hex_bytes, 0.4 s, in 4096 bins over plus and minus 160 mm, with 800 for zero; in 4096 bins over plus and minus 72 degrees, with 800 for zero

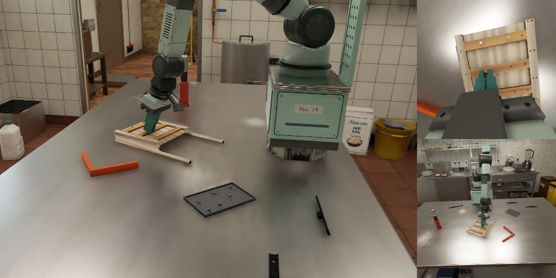R -181 417 1164, -30 93 19, 52 0 85, 6. Camera 469, 1 36 93, 100 -3 0

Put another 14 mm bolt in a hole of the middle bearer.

7EC7FF832800800800F24
